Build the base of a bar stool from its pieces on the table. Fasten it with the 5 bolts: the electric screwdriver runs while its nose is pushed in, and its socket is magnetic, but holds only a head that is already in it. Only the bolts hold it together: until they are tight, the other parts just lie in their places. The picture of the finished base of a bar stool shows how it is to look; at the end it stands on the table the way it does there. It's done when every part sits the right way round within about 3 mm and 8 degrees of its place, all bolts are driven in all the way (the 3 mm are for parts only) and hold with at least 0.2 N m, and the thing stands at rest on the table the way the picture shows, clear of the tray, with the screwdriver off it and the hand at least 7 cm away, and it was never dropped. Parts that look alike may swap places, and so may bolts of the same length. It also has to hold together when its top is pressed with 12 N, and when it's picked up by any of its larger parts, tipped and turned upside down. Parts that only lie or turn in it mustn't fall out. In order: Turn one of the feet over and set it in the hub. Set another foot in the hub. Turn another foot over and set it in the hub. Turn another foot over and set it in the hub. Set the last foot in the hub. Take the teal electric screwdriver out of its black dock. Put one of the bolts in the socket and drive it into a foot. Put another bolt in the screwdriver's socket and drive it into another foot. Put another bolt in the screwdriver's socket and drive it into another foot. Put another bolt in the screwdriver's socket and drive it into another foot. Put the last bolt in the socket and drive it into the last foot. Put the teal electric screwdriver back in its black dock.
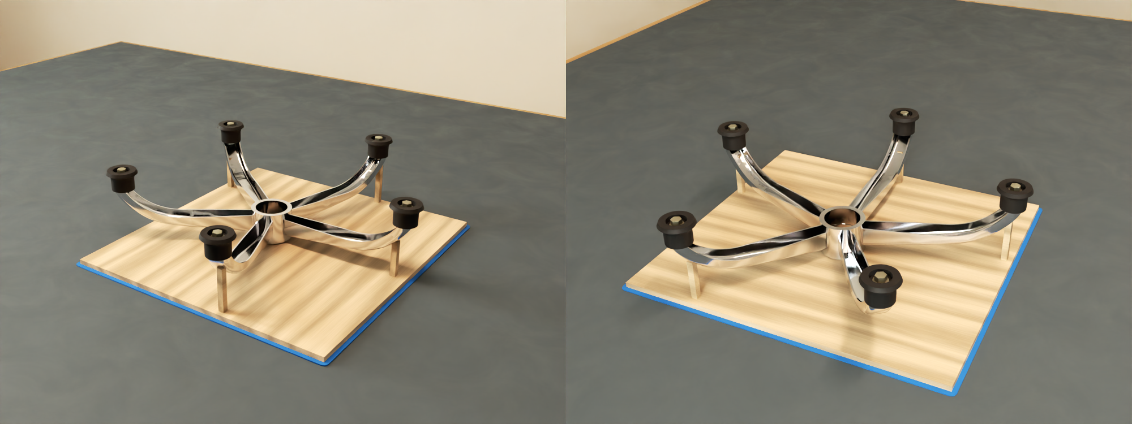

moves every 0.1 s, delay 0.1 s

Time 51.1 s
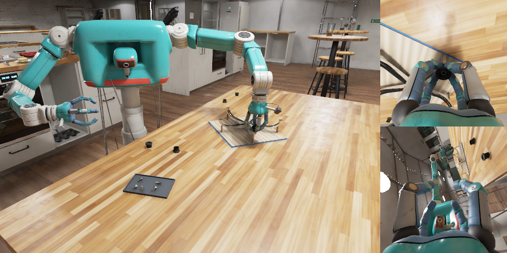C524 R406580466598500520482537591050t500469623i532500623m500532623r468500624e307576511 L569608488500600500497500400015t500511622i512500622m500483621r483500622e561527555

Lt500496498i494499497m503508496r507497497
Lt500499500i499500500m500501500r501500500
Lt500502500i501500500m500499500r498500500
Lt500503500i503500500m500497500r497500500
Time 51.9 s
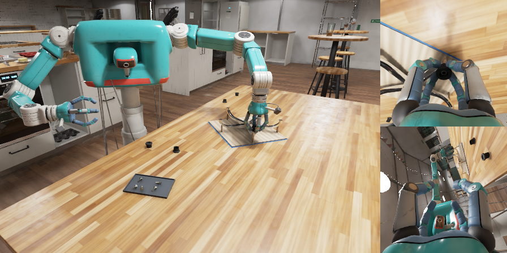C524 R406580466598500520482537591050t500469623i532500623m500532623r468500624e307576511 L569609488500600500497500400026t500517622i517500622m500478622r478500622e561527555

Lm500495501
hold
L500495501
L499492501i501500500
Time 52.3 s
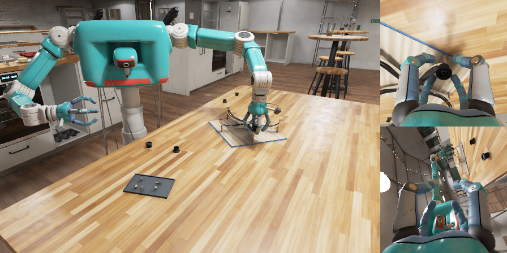C524 R406580466598500520481537591050t500469623i532500623m500532623r468500624e307576511 L569609488500600500497500400050t500532623i531500623m500469623r469500623e561527555

L499489501
L500488501
L500490500
hold
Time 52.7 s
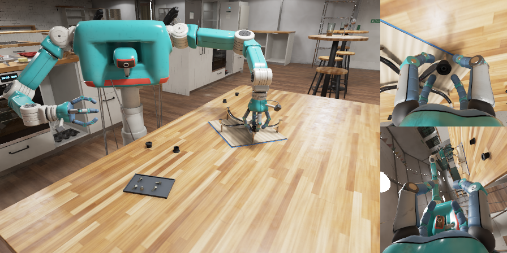C524 R406580466598500520481537591050t500469623i532500623m500532623r468500624e307576511 L568605489500600500497500400050t500532623i531500623m500469623r469500623e561525556

L500498501
hold
hold
hold
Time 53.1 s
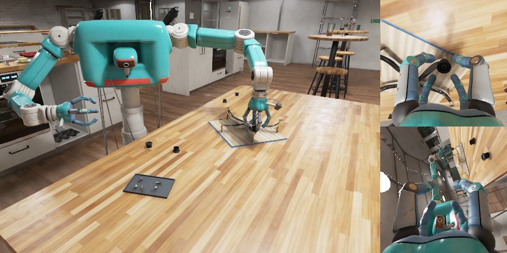C524 R406580466598500520481537591050t500469623i532500623m500532623r468500624e307576511 L569604488500600500497500400050t500532623i531500623m500469623r469500623e561525556

hold
hold
hold
hold
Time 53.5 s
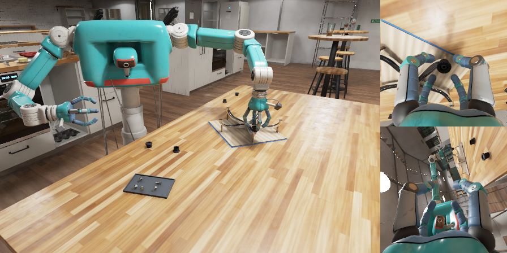C524 R406580466598500520481537591050t500469623i532500623m500532623r468500624e307576511 L569604489500600500497500400050t500532623i531500623m500469623r469500623e561525556

hold
hold
hold
hold
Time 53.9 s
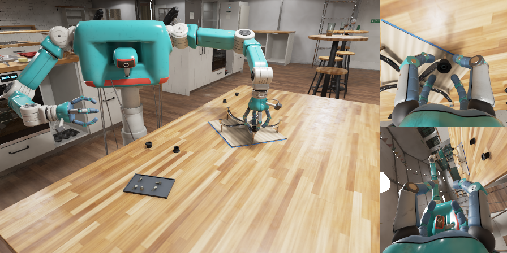C524 R406580466598500520481537591050t500469623i532500623m500532623r468500624e307576511 L569604489500600500497500400050t500532623i531500623m500469623r469500623e561525556

hold
hold
hold
hold
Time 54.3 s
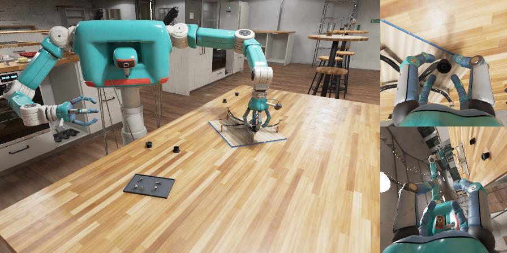C524 R406580466598500520481537591050t500469623i532500623m500532623r468500624e307576511 L569604489500600500497500400050t500532623i531500623m500469623r469500623e561525556

hold
hold
hold
hold
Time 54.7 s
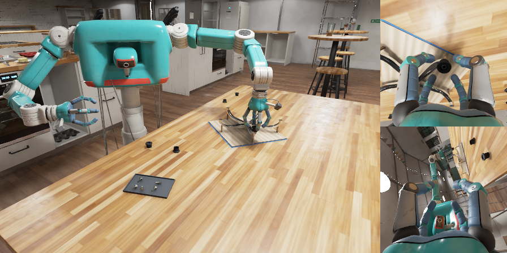C524 R406580466598500520481537591050t500469623i532500623m500532623r468500624e307576511 L569604489500600500497500400050t500532623i531500623m500469623r469500623e561525556

hold
hold
hold
hold
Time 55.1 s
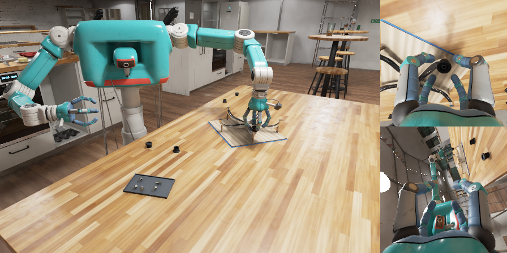C524 R406580466598500520481537591050t500469623i532500623m500532623r468500624e307576511 L569604489500600500497500400050t500532623i531500623m500469623r469500623e561525556

hold
hold
hold
hold
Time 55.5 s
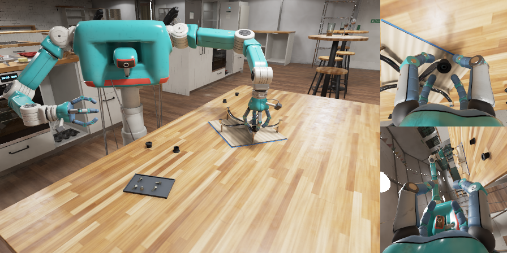C524 R406580466598500520481537591050t500469623i532500623m500532623r468500624e307576511 L569604489500600500497500400050t500532623i531500623m500469623r469500623e561525556

hold
hold
hold
hold
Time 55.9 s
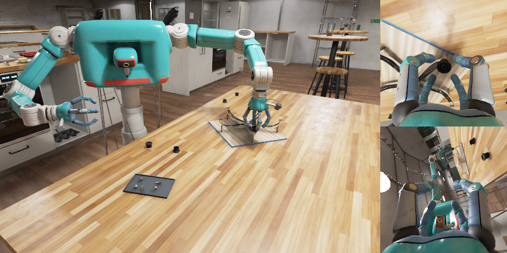C524 R406580466598500520481537591050t500469623i532500623m500532623r468500624e307576511 L569604489500600500497500400050t500532623i531500623m500469623r469500623e561525556

hold
hold
hold
hold
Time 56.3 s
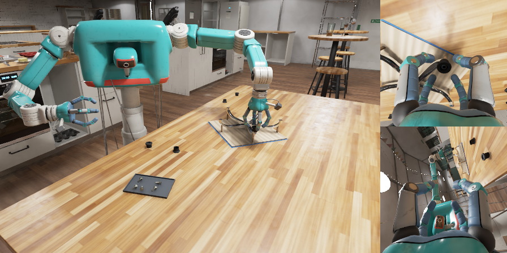C524 R406580466598500520481537591050t500469623i532500623m500532623r468500624e307576511 L569604489500600500497500400050t500532623i531500623m500469623r469500623e561525556

hold
hold
hold
hold
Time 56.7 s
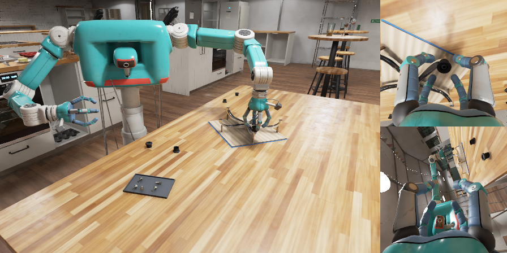C524 R406580466598500520481537591050t500469623i532500623m500532623r468500624e307576511 L569604489500600500497500400050t500532623i531500623m500469623r469500623e561525556

hold
hold
hold
hold
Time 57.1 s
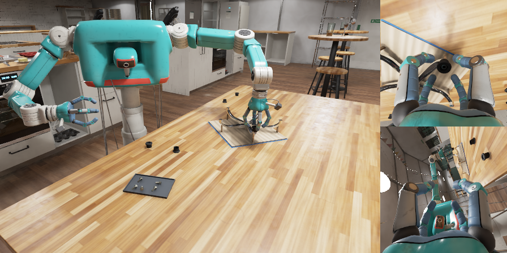C524 R406580466598500520481537591050t500469623i532500623m500532623r468500624e307576511 L569604489500600500497500400050t500532623i531500623m500469623r469500623e561525556

hold
hold
hold
hold
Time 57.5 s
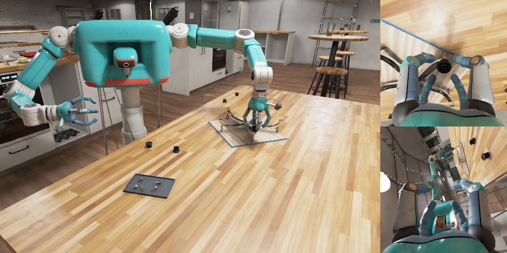C524 R406580466598500520481537591050t500469623i532500623m500532623r468500624e307576511 L569604489500600500497500400050t500532623i531500623m500469623r469500623e561525556

hold
hold
hold
hold
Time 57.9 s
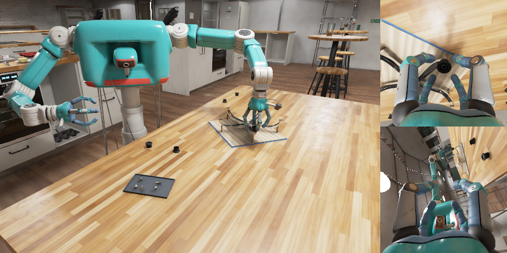C524 R406580466598500520481537591050t500469623i532500623m500532623r468500624e307576511 L569604489500600500497500400050t500532623i531500623m500469623r469500623e561525556

hold
hold
hold
hold
